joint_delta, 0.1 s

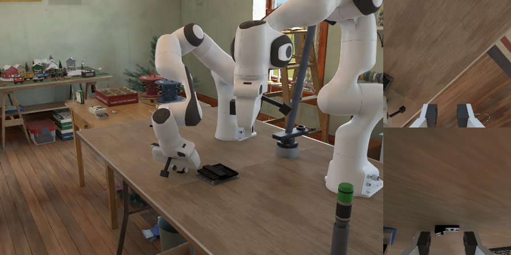R joints -7 47 38 110 -32 62 -159, 507 -98 20, -36 -21 -91, 50 -87 0, 38. L joints -54 -12 49 129 10 59 -59, 558 391 321, 0 0 -100, 74 67 1, 22. Camera 1202 1146 635, -50 -82 -30, -85 52 -2

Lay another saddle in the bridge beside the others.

R483470507546486443513500
